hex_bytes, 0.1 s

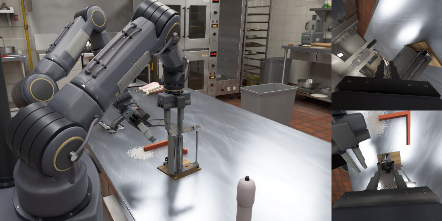R 28 357 973, 0 100 0, 83 0 55, 42. L -54 391 944, 54 42 -73, 42 62 66, 13. Base. Camera 529, 0 30 96, 100 0 0

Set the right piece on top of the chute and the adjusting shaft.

802801809800800800B66800800800800800800E14800800800
